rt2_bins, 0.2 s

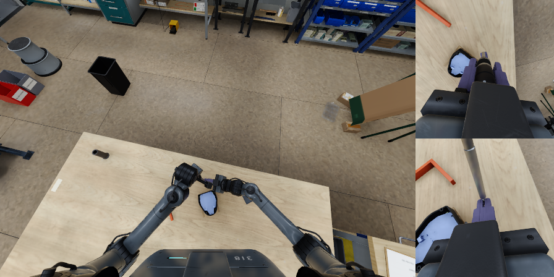R 283 6 75, 22 77 -60, 97 -25 3, 2. L 296 63 239, 9 -7 -99, 78 -62 11, 34. Base. Head 0 69. Camera 216 0 970, 36 0 -93, 0 -100 0

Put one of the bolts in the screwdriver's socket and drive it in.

0 128 128 128 128 128 128 255 128 128 127 126 122 103 255 128 128 128 128 128
